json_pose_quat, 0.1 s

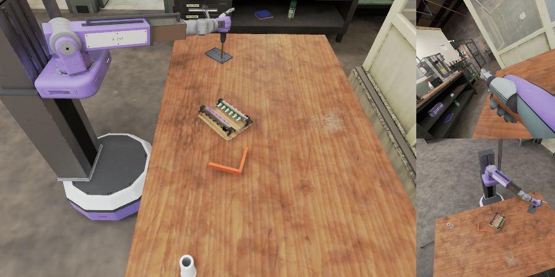R 717 484 952, 5 94 -33, 100 -4 4, 0, tips 66 95 80, 21 35 72, 5 33 71, -11 32 71, -28 38 73. Base. Camera 653 -1021 1655, -1 66 -75, 100 2 0
{"arm": {"position": [0.717, 0.484, 0.952], "rotation": [0.390, -0.578, -0.573, -0.430], "gripper": 0.000, "thumb": [0.066, 0.095, 0.080], "index": [0.021, 0.035, 0.072], "middle": [0.005, 0.033, 0.071], "ring": [-0.011, 0.032, 0.071], "little": [-0.028, 0.038, 0.073]}, "base": [0.000, 0.000, 0.000]}

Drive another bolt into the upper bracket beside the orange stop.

{"arm": {"position": [0.714, 0.508, 0.931], "rotation": [0.357, -0.601, -0.614, -0.365], "thumb": [0.065, 0.096, 0.080], "index": [0.021, 0.035, 0.067], "middle": [0.006, 0.034, 0.065], "ring": [-0.011, 0.032, 0.065], "little": [-0.028, 0.038, 0.072]}}
